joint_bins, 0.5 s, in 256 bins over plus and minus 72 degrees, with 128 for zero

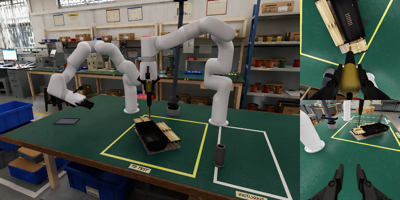R joints -31 31 -16 105 29 108 -166, 367 -482 135, -28 86 -42, 95 31 0, 30. L joints 25 -1 32 110 0 71 -102, 310 -68 275, 0 1 -100, 35 -94 -1, 34. Camera 1280 342 530, -88 -37 -30, -38 92 -2

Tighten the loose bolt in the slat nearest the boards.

128 128 128 128 128 128 128 86 128 129 128 130 128 126 129 0
